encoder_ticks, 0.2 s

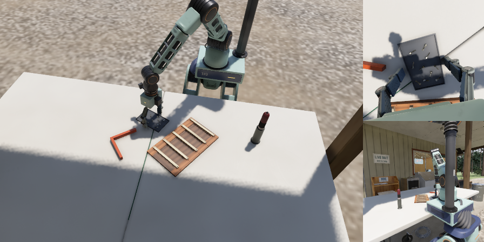R joints 19 39 -23 109 24 38 58, 403 -284 17, 0 0 -100, -91 42 0, 112. Torso joints 280. Base. Camera 1290 -49 1035, -66 -6 -75, -15 99 5
2260,2488,1782,3285,2320,2479,2707,112,280,0,0,2048

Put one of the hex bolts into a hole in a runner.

2256,2480,1777,3285,2316,2487,2711,112,280,0,0,2048
